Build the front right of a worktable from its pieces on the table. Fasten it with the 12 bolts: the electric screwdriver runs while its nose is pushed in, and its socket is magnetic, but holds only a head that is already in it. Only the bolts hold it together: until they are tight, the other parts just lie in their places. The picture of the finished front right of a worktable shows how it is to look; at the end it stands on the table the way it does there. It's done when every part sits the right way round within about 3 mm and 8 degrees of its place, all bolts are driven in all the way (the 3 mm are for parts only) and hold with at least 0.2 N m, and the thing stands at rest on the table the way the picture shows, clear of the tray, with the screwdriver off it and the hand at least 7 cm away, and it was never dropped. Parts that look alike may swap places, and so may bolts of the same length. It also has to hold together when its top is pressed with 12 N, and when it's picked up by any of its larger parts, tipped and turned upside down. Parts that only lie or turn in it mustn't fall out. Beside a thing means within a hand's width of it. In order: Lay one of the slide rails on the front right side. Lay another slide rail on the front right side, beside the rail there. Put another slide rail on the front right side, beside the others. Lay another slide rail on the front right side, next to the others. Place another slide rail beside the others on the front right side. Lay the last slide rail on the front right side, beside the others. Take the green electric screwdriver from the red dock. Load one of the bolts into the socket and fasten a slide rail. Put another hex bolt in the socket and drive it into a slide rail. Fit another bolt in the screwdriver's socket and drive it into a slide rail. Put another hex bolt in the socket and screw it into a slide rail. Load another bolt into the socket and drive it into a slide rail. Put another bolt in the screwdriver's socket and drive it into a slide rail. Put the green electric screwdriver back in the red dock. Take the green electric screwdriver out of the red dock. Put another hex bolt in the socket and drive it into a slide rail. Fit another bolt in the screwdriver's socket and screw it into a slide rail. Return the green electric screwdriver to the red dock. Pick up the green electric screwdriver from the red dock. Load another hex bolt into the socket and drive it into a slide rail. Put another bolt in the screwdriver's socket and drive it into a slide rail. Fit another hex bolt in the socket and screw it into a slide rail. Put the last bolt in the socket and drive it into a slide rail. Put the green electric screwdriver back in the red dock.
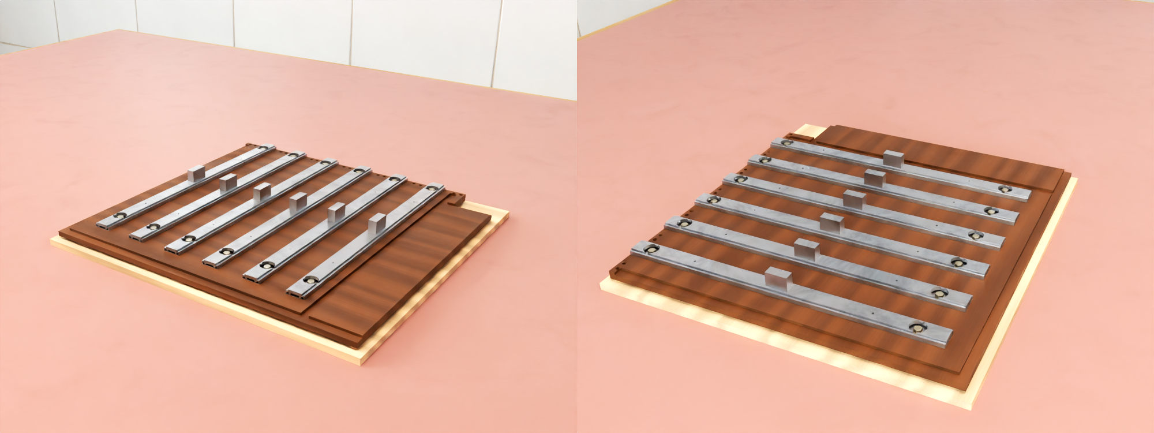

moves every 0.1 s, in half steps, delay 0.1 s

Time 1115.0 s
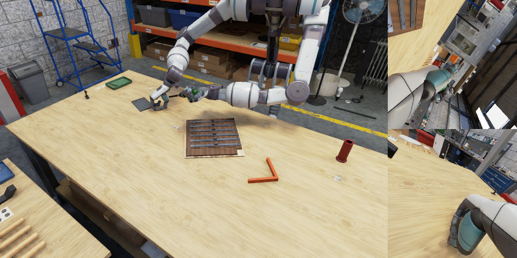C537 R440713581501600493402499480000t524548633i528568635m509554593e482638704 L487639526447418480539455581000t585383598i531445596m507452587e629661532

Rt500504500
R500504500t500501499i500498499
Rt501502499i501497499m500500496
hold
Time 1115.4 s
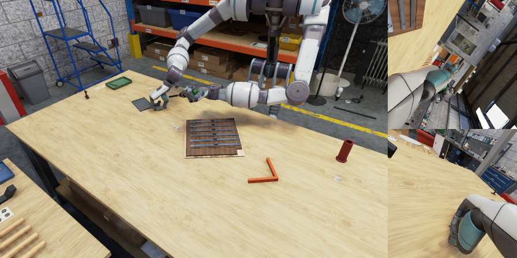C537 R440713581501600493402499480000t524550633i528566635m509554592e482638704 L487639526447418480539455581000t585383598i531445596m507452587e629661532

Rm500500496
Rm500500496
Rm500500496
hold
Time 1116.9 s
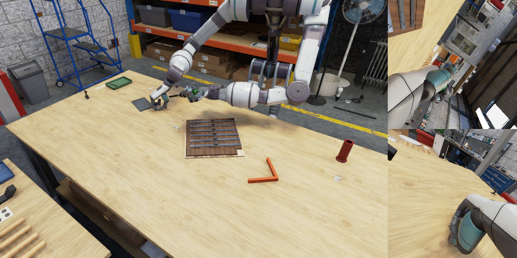C537 R441712581501600493402500480000t524549633i528564635m509554584e494651703 L487639526447418480539455581000t585383598i531445596m507452587e629661532

R497484497i500499500
R500488498
hold
hold
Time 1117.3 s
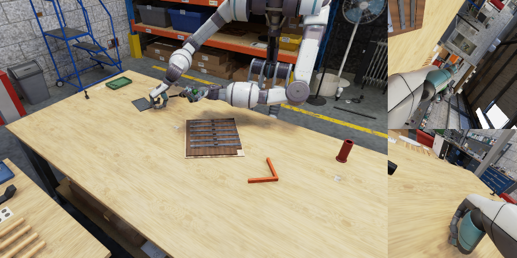C537 R440710581501600493402499480000t524549633i528564635m509554584e493650703 L487639526447418480539455581000t585383598i531445596m507452587e629661532

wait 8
Rt501503498
hold
hold
hold
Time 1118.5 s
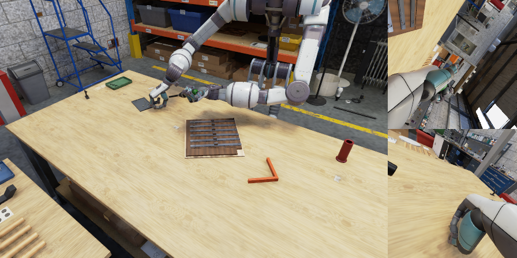C537 R440710581501600493402499480000t524549633i528564635m509554584e493650703 L487639526447418480539455581000t585383598i531445596m507452587e629661532

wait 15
R500504500
R500508500
R500512500
R500512498
R500510498
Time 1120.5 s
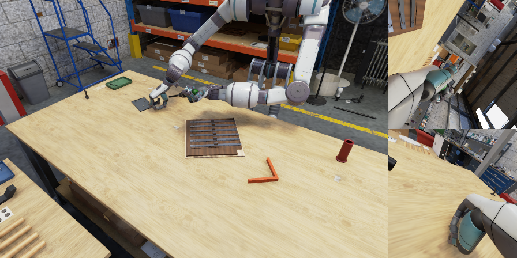C537 R440711581501600493402499480000t524549633i528564635m509554584e494650703 L487639526447418480539455581000t585383598i531445596m507452587e629661532

hold
hold
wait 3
Rt501502499
Rt500501500i500499500
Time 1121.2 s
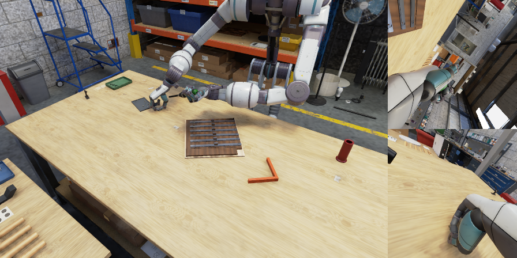C537 R440713580501600493402499480000t524549633i528564635m509554584e494651702 L487639526447418480539455581000t585383598i531445596m507452587e629661532

Rt500499500i500501500
hold
Rt500498500i500502500
Rt500497500i499504500m500500501
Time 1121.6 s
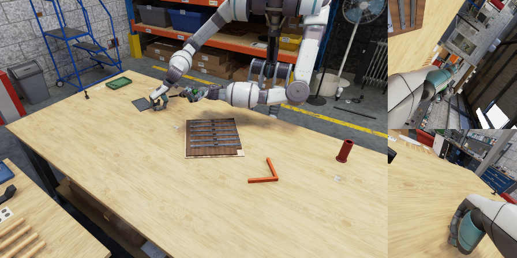C537 R440713580501600493402499480000t524549634i528565635m509554584e494651702 L487639526447418480539455581000t585383598i531445596m507452587e629661532

Rt500495500i499507500m500500505
Rt500495499i499507500m500500506
Rm500500506
Rt500499500m500500504
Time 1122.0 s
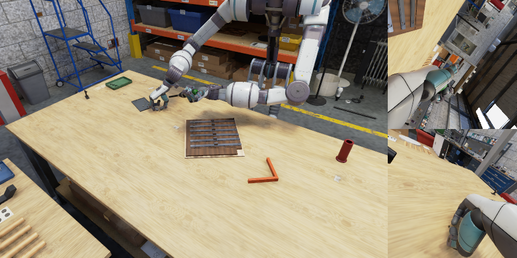C537 R440713580501600493402499480000t524543633i527572635m509554589e494651702 L487639526447418480539455581000t585383598i531445596m507452587e629661532

hold
hold
hold
Rm500500501
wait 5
R502496500
R502490502
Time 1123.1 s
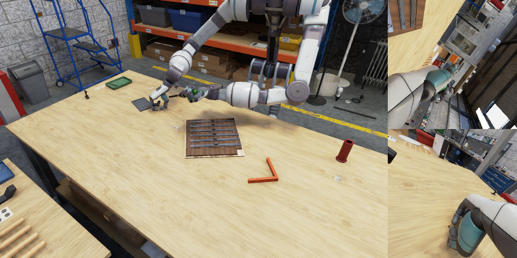C537 R440713580501600493402499480000t524543633i527573635m509554593e494651702 L487639526447418480539455581000t585383598i531445596m507452587e629661532

R503486505e493490508
R504490509
R507496511
hold
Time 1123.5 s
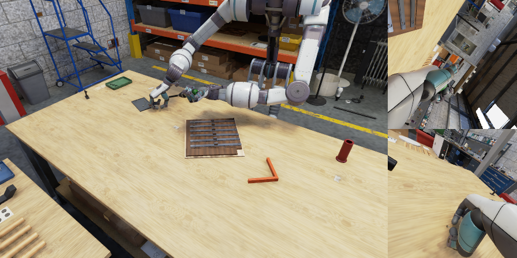C537 R440711582501600493402499480000t524543633i527573635m509554593e493650704 L487639526447418480539455581000t585383598i531445596m507452587e629661532

hold
hold
hold
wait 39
R500498500500498500500
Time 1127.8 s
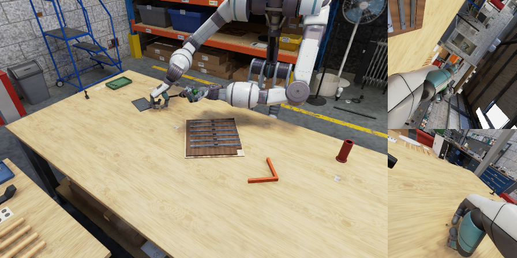C537 R441711582501600493402499480000t524543633i527573635m509554593e494649704 L487639526447418480539455581000t585383598i531445596m507452587e629661532

R500496500500490500500
R500496498500482500500
R497498497500472500500
R498500498500470500500
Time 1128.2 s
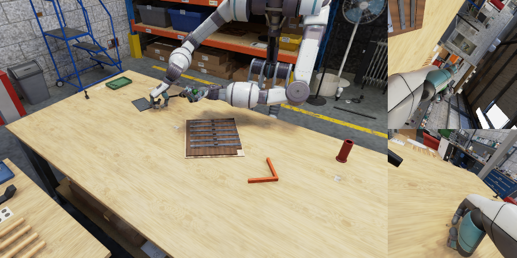C537 R441710582501600493404499471000t524543633i527573635m509554593e492647706 L487639526447418480539455581000t585383598i531445596m507452587e629661532

R500500498498474500500e477462517
R500500498498484500500
hold
hold
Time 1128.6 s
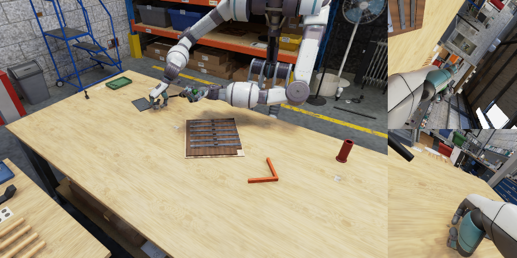C537 R440710581502600493410499456000t524543633i527573635m509554593e487640709 L487639526447418480539455581000t585383598i531445596m507452587e629661532

hold
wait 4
R500500500500498500500
hold
hold
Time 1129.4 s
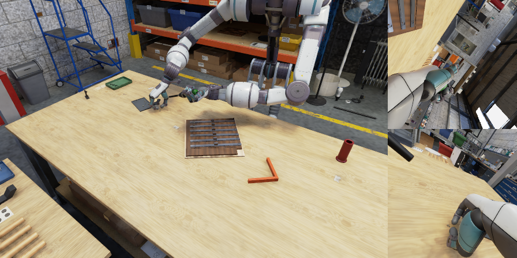C537 R440710581502600493410499456000t524543633i527573635m509554593e487639709 L487639526447418480539455581000t585383598i531445596m507452587e629661532

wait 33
R502500500500498500500
R501502496500494500500
R499504494500492500500
R498506492500492500500
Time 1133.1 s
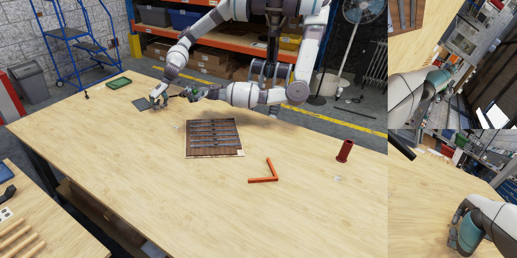C537 R441710581502600493412499453000t524543633i527573635m509554593e487639709 L487639526447418480539455581000t585383598i531445596m507452587e629661532

R498508492500492500500
R499508494500494500500
R500510498500496500500
R500510500
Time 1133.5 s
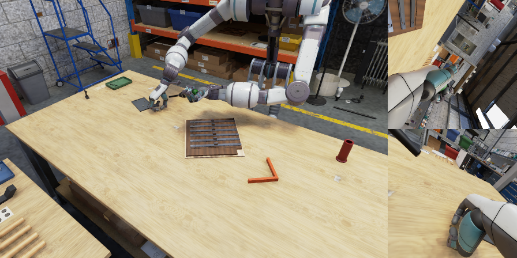C537 R440712579503600494414499448000t524543633i527573635m509554593e485638708 L487639526447418480539455581000t585383598i531445596m507452587e629661532

R502510500
R502510500
R500500500
Ri499501501
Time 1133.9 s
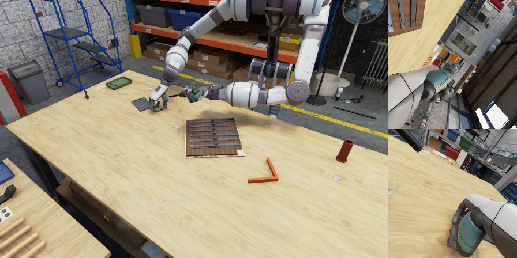C537 R440713579502600494415499448000t524544633i527573635m509554593e486639708 L487639526447418480539455581000t585383598i531445596m507452587e629661532

hold
hold
hold
Rt500499500
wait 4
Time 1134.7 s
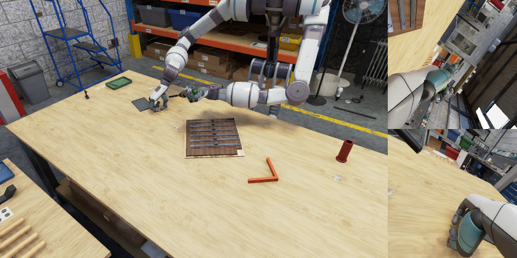C537 R440713579502600494415499448001t524543633i527573636m509554593e486639708 L487639526447418480539455581000t585383598i531445596m507452587e629661532

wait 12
Ri500500501
hold
hold
hold
hold
hold
hold
hold
hold
Ri499501500
Ri500499500
Rt500504500i500496500
Rt500505500i500495500
Ri501495500
Rt500504500i500495500
Rt500503500i500496500
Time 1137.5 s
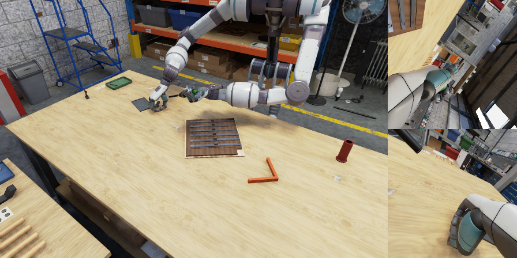C537 R440713579503600494415499448000t524547633i527569635m509554593e486639708 L487639526447418480539455581000t585383598i531445596m507452587e629661532

Rt500504500
R500502500t500500499i500499500
R500504500t501502499i501497499m500500497
Rm500499496
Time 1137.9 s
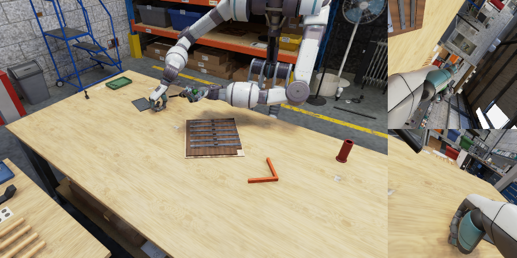C537 R440713579503600494415499448000t524550633i528566635m509554593e486639708 L487639526447418480539455581000t585383598i531445596m507452587e629661532

Ri500498499
Rt500502499m500500496
Rm500500496
hold
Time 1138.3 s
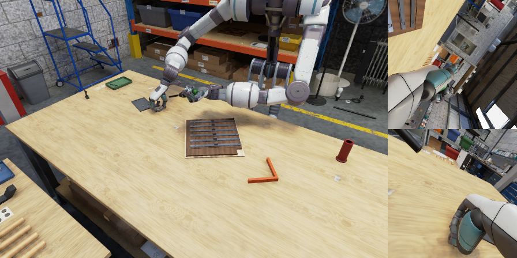C537 R440713579502600494415499448000t524549633i528565635m509553589e486639708 L487639526447418480539455581000t585383598i531445596m507452587e629661532

Rm500501497
hold
hold
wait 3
Rm500500499e562568494
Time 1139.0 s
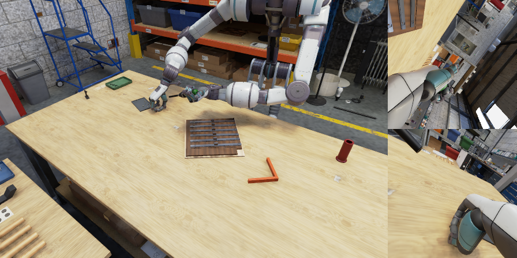C537 R440713579502600494415499448000t524549633i528565635m509555584e486639708 L487639526447418480539455581000t585383598i531445596m507452587e629661532

R500500500
R502494502
R500486498
R497482497
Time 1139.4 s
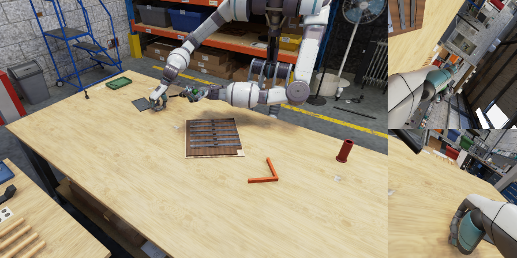C537 R440712579503600494415499448000t524549633i528565635m509555583e493647707 L487639526447418480539455581000t585383598i531445596m507452587e629661532

R498482498
hold
Rt501502499
hold
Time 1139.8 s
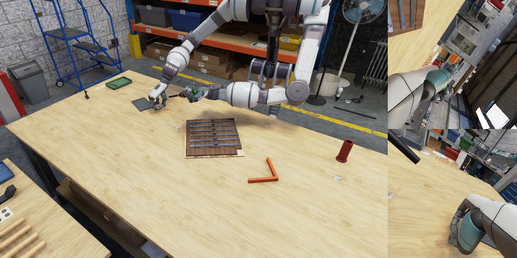C537 R440710579503600494415499448000t524549633i528565635m509555583e492646708 L487639526447418480539455581000t585383598i531445596m507452587e629661532

hold
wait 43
Ri500499500
hold
hold
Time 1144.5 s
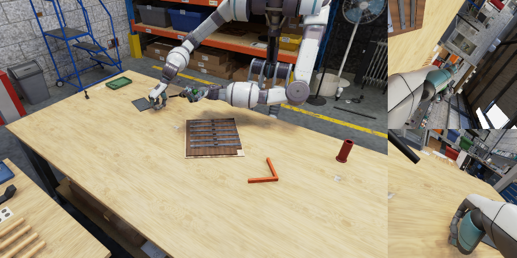C537 R440710579503600494415499448000t524549633i528565635m509555583e492646708 L487639526447418480539455581000t585383598i531445596m507452587e629661532

hold
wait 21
R500492500
R498478500500500498500
R496470501503498493500
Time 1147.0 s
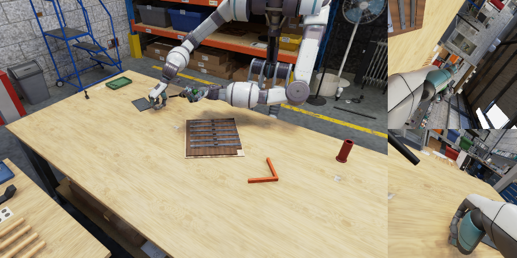C537 R440709579503600494415499448000t524549633i528565635m509555583e492646708 L487639526447418480539455581000t585383598i531445596m507452587e629661532

R492470502508492488500
R488476501510490481500
R485482499512490479500
R485488499511488477500
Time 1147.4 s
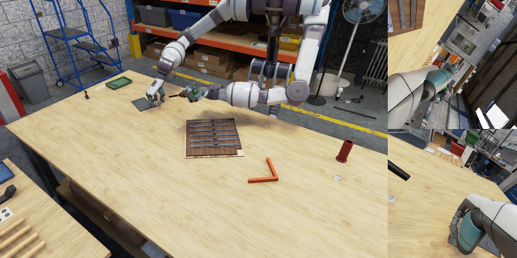C537 R439703579513599500418510444000t524549633i528565635m509555583e485639707 L487639526447418480539455581000t585383598i531445596m507452587e629661532

R485490499511488477500t501502499
R485488499511490477500
R486488501512490479500
R484490502512488479500
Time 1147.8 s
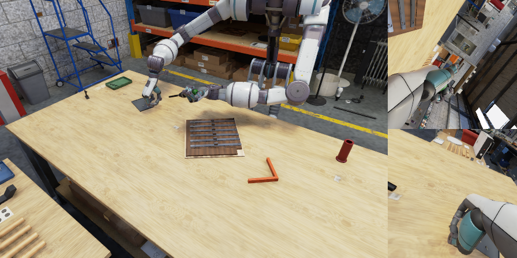C537 R436701579528595510426528439000t524549633i528565635m509555583e477633701 L487639526447418480539455581000t585383598i531445596m507452587e629661532

R486492501511488477500
R485492499511490477500
R487492499512490479500
R487492499512488479500
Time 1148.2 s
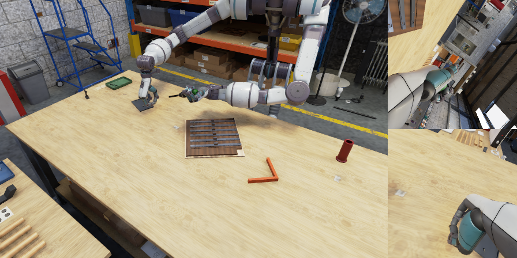C537 R434699580542588520437545436000t524549633i528565635m509555583e471630693 L487639526447418480539455581000t585383598i531445596m507452587e629661532

R487492499512488479500
R487492499512490479500
R488492501512490479500
R490494502510490481500
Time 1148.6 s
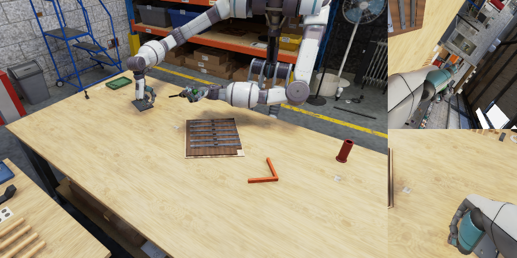C537 R432697580553579531451559436000t524549633i528565635m509555583e468631683 L487639526447418480539455581000t585383598i531445596m507452587e629661532

R494494499509490486500
R498496498506494490500
R498498500503498495500
hold
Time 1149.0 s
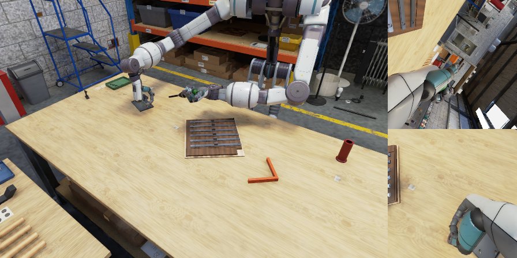C537 R431696581559571539461567437000t524549633i528565635m509555583e466632674 L487639526447418480539455581000t585383598i531445596m507452587e629661532

hold
hold
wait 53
Rt500502499
hold
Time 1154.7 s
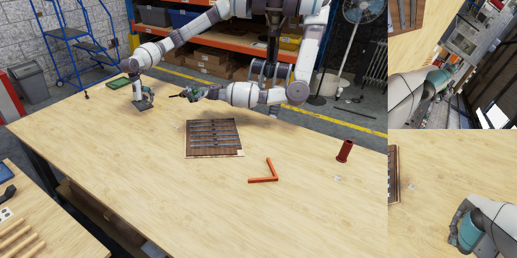C537 R431696581559571539461567437000t524549633i528565635m509555583e466632674 L487639526447418480539455581000t585383598i531445596m507452587e629661532

hold
R503496497
R514490489498500502500
R524484480497502503500
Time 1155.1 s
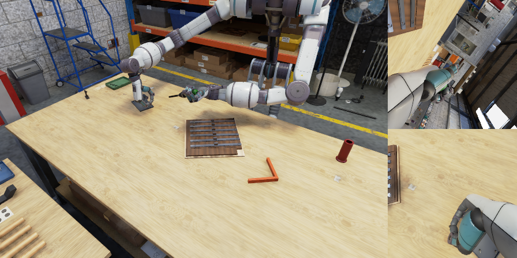C537 R431695580559571539461567437000t524549633i528565635m509555583e466632674 L487639526447418480539455581000t585383598i531445596m507452587e629661532

R533478474495504505500
R539474471493504506500
R541472471491504506500
R540472469491506504500
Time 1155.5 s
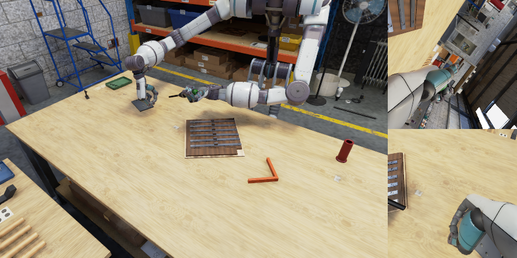C537 R438691574557575534456562435000t524549633i528565635m509555583e467632676 L487639526447418480539455581000t585383598i531445596m507452587e629661532

R542472468491506504500
R544470466491506506500
R544470466493506506500
R544472468493504504500
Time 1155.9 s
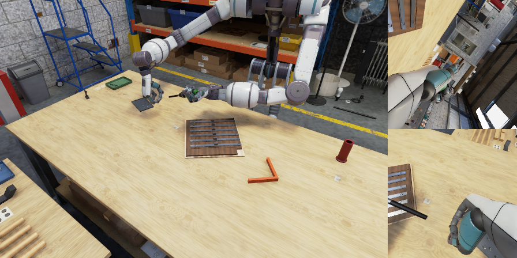C537 R447684567554580527451556433000t524549633i528565635m509555583e468633678 L487639526447418480539455581000t585383598i531445596m507452587e629661532

R539476471495502503500
R532482477496502501500
R525486482
R518490488
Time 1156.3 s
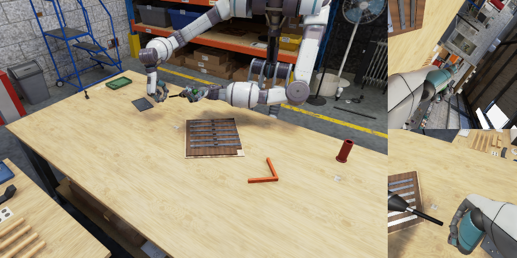C537 R455680561553582523448553433000t524549633i528565635m509555583e469634677 L487639526447418480539455581000t585383598i531445596m507452587e629661532

R509494494500500500500
R502496500
hold
R500498500
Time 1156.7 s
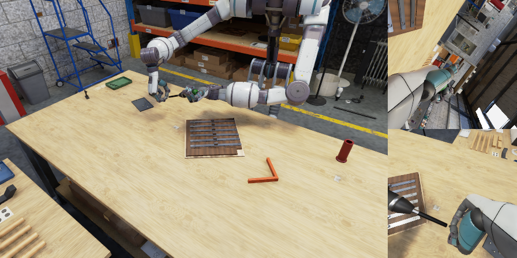C537 R457679560553582523448553433000t524549633i528565635m509555583e469635676 L487639526447418480539455581000t585383598i531445596m507452587e629661532

hold
hold
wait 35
R502498500497502503500
R504496499493504506500
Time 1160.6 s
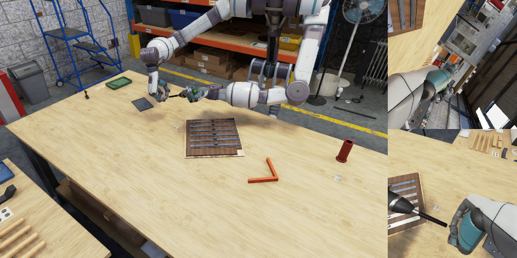C537 R457679560553582523448552432000t524549633i528565635m509555583e469635676 L487639526447418480539455581000t585383598i531445596m507452587e629661532

R506496501490506508500
R508498500488508509500
R506498499489506507500
R504498499493504506500
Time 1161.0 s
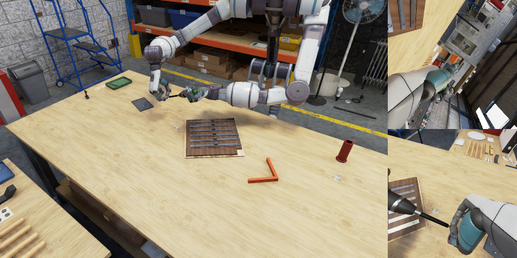C537 R458678559549586514442544431000t524549633i528565635m509555583e470635681 L487639526447418480539455581000t585383598i531445596m507452587e629661532

R502498500
R502498500500500500500
R502500500503498497500
R500500500503498497500
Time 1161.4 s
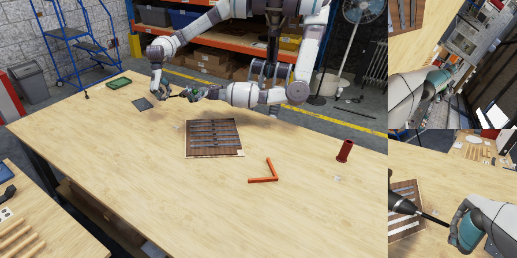C537 R458678559548587512441542431000t524549633i528565635m509555583e471635683 L487639526447418480539455581000t585383598i531445596m507452587e629661532

R500498498503498497500
hold
R500500500503498497500
R500502500503498497500
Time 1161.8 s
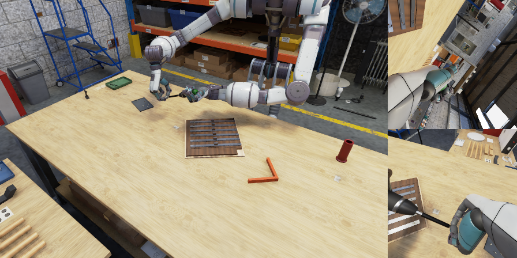C537 R458678559549586515443545432000t524549633i528565635m509555583e470635681 L487639526447418480539455581000t585383598i531445596m507452587e629661532

R500500498502498498500
R502500500502498498500
R502500500503498497500
R502500500503498497500
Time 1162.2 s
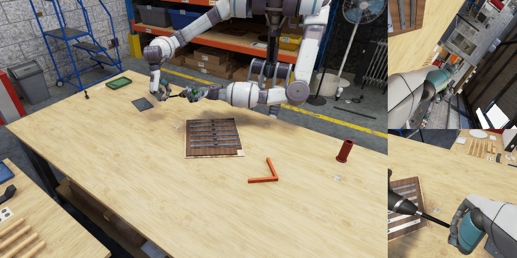C537 R458678559551584517445547432000t524549633i528565635m509555583e470635679 L487639526447418480539455581000t585383598i531445596m507452587e629661532

hold
hold
hold
hold
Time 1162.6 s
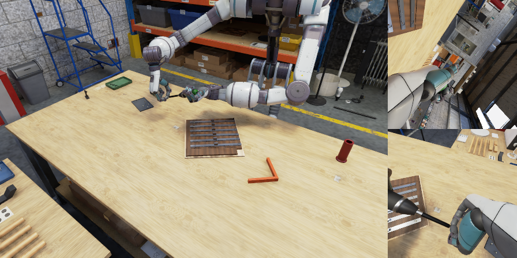C537 R458678559552584519446549432000t524549633i528565635m509555583e469635678 L487639526446418480539455581000t585383598i531445596m507452587e629661532

hold
hold
R500500500
R497500503497502503500
R495502505495504505500
